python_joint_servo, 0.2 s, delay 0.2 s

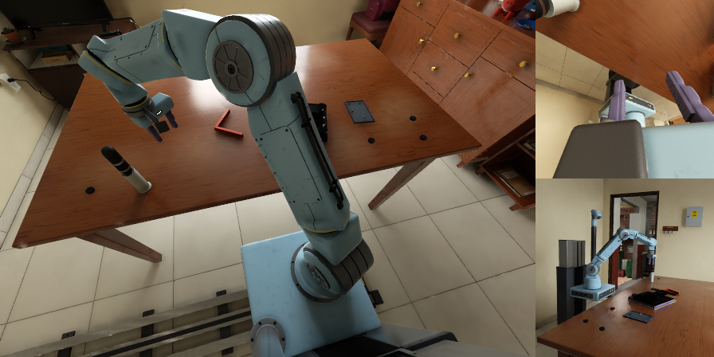R joints -24 34 29 80 -42 87 -18, 471 367 214, -3 -3 -100, 73 -68 0, 52. Torso joints 410. Base. Camera 7 168 624, 52 -13 -84, -24 -97 0
arm.servo_j([-0.419, 0.594, 0.515, 1.393, -0.738, 1.517, -0.306])
arm.gripper.move(0.052)
torso.move(0.410)
base.move(0.000, 0.000, 0.000)

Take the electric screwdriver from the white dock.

arm.servo_j([-0.633, 0.726, 0.469, 1.068, -0.834, 1.721, -0.278])
